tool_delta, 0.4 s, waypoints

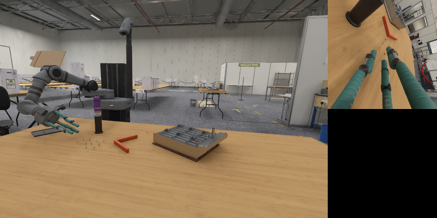R -462 271 779, 92 36 -18, 38 -91 13, 34. Base. Camera 1086, 0 19 98, 100 -2 0

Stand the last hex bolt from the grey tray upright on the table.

R509490462521510455500
